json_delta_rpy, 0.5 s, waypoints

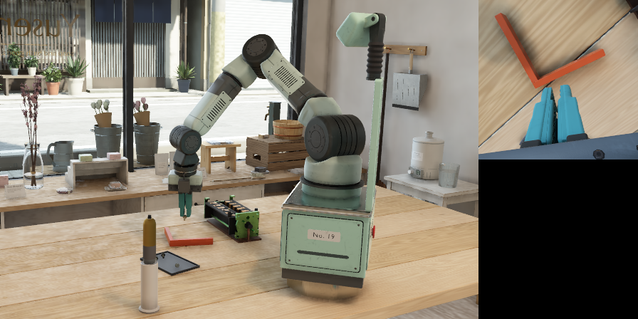R 436 -149 110, 3 -14 -99, -98 -22 0, 8. Camera -153 1513 623, 25 -95 -20, -97 -26 3

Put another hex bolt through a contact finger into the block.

{"arm": {"position": {"x": -17.3, "y": -71.8, "z": 10.4}, "rotation": {"roll": -26.6, "pitch": -5.5, "yaw": -23.9}, "grip": 0.06}}
